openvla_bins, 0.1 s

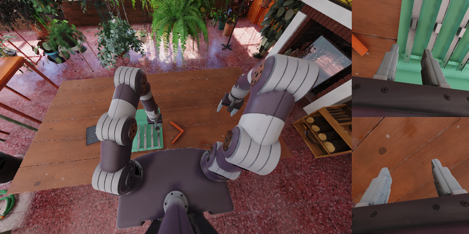R 295 -34 698, -1 50 87, -93 -32 17, 70. L -138 62 856, 0 50 87, -99 11 -6, 41. Base. Camera 1616, 0 -50 -87

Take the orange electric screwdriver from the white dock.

144 137 126 127 134 139 255 128 128 128 128 128 128 110 128 128 128
